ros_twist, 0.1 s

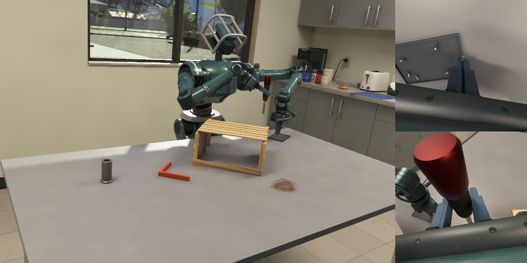R 477 6 300, 54 68 -49, 78 -62 0, 29. L 418 189 50, -4 2 -100, 2 -100 -2, 2. Base. Camera 1801 -1319 589, -79 54 -28, 54 84 8

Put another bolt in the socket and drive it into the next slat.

right_twist: {linear: {x: 0.000, y: 0.000, z: 0.000}, angular: {x: 0.00, y: 0.00, z: 0.00}}
right_gripper: {position: 0.000}
left_twist: {linear: {x: 0.092, y: -0.075, z: 0.109}, angular: {x: -0.39, y: -0.33, z: -1.02}}
left_gripper: {position: 0.000}
cmd_vel: {linear: {x: 0.000, y: 0.000}, angular: {z: 0.00}}
